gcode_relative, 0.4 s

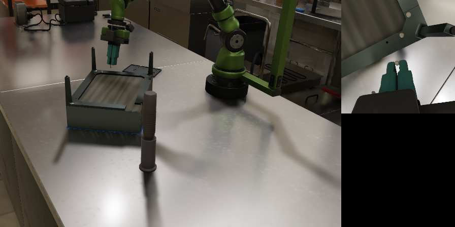R 405 -204 112, 21 14 -97, 61 -79 2, 6. Camera 977 1098 604, -49 -75 -44, -85 52 5

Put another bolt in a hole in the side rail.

G91 G1 X13.5 Y24.1 Z0.1 A4.7 B-5.0 C0.6 S0.0
